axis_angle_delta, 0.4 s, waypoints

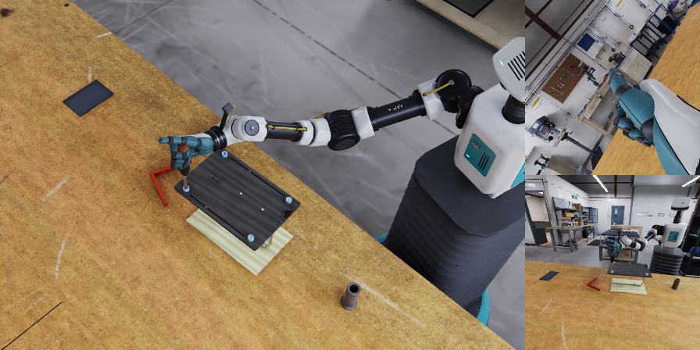R 804 -376 367, 72 69 8, 69 -72 5, 0, tips 57 99 78, 22 32 65, 5 28 62, -11 29 65, -28 37 70. Base. Camera 1193 520 1703, -35 -47 -81, -84 54 5

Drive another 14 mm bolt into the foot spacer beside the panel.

position: 0.0 0.1 -0.5; rotation: 0.90 -0.42 0.13 0.7; thumb: 0.0 0.0 0.0; index: 0.0 0.3 -0.3; middle: 0.0 0.5 -0.4; ring: 0.0 0.3 -0.4; little: 0.0 0.0 -0.2
base: 0.0 0.0 0.0
